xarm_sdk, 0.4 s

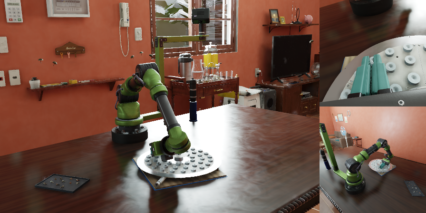R 315 -89 805, -89 20 -41, 23 97 0, 6. Camera 1256 -786 1228, -77 60 -21, 62 79 -3
arm.set_servo_cartesian([314.8, -88.8, 804.7, -179.8, -65.5, 166.8])
arm.set_gripper_position(56)

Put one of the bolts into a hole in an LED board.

arm.set_servo_cartesian([312.3, -87.8, 803.8, -180.0, -65.3, 167.1])
arm.set_gripper_position(0)
